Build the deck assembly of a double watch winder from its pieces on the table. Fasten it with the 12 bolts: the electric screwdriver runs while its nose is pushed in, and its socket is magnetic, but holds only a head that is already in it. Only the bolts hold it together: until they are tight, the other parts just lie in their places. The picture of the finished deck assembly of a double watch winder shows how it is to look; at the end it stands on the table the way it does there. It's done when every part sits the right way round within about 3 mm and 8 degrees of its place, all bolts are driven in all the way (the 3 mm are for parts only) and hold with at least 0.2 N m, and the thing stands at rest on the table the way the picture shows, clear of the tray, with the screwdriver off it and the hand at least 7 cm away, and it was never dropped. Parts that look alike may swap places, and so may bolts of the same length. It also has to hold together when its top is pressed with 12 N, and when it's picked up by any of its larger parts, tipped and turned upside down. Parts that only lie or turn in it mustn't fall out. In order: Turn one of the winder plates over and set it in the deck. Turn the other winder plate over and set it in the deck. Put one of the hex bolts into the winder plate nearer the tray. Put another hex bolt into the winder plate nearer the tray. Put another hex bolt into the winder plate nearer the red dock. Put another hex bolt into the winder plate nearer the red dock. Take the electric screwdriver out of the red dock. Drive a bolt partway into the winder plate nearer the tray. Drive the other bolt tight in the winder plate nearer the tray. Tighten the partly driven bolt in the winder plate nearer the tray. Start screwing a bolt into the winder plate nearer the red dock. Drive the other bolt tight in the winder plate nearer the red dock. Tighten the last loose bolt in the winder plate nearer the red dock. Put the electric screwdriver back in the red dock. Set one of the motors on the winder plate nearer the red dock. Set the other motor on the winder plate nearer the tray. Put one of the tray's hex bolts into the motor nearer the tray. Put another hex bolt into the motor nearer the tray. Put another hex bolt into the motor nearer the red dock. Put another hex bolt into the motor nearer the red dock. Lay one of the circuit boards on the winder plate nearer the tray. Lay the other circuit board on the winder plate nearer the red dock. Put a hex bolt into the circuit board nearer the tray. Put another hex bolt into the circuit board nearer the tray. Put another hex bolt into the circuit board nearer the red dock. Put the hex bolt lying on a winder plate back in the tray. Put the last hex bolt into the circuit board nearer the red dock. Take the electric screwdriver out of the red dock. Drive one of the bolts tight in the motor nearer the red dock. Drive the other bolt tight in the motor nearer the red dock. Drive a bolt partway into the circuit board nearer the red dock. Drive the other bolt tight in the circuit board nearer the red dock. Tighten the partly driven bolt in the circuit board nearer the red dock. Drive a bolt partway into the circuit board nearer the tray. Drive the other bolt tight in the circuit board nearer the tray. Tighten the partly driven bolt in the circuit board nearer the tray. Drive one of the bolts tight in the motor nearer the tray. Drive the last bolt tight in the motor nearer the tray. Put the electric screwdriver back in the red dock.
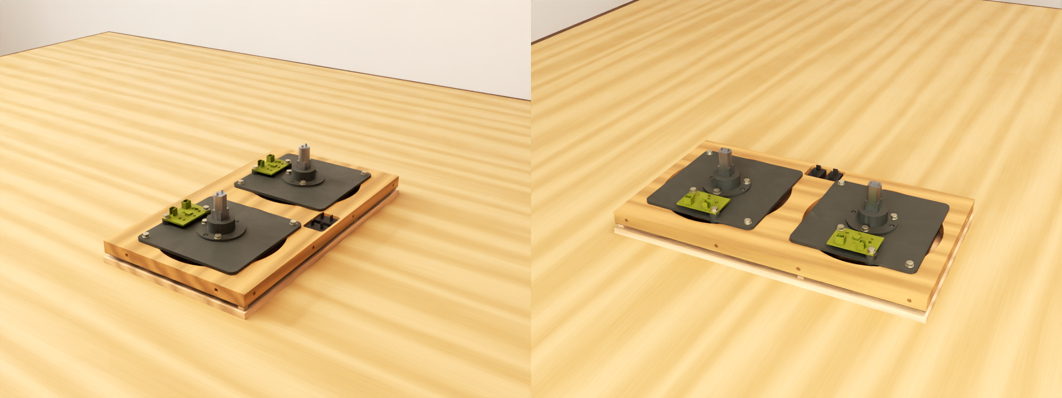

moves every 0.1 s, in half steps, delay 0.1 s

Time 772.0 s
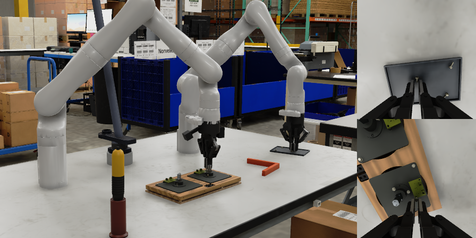C510 R525615661500600501459499591006e467482650 L623625761500600499420500560008e582482784

hold
R500502500
R500504500
R499504499
R499504499 L500504500500500500495
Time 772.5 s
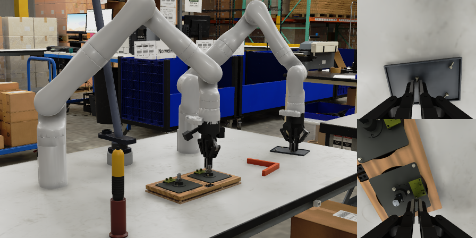C510 R525616661500600501459499591006e467482650 L623625761500600499420500560008e582482784

R499504499
R500506500
hold
L500498500
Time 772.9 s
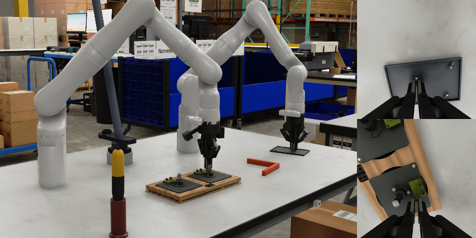C510 R525616661500600501459499591006e467482650 L623625761500600500420500560002e582482784

hold
L500504500
hold
hold
hold
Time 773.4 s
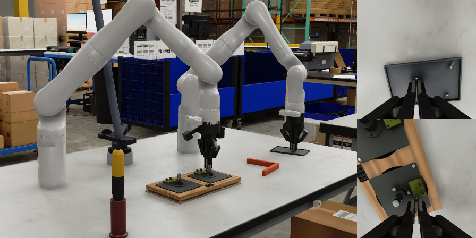C510 R525616661500600501459499591006e467482650 L623625761500600499420501560002e582482784

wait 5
R500504500
R500502500
R500500500
R501498499
hold
hold
hold
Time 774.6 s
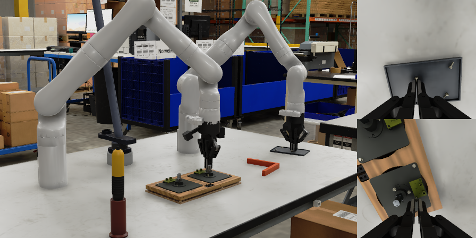C510 R525615660500600501459499591006e467482650 L623625761500600499420501560002e582482784

R500502500
hold
R500504500
hold
R500504500
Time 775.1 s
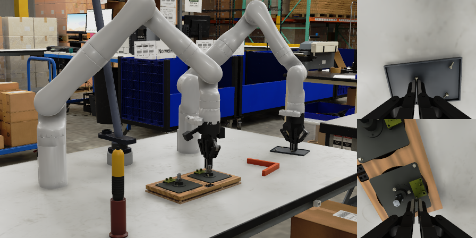C510 R525616660500600501459499591006e468482650 L623625761500600499420501560002e582482784

hold
hold
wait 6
R501502501
R501496501
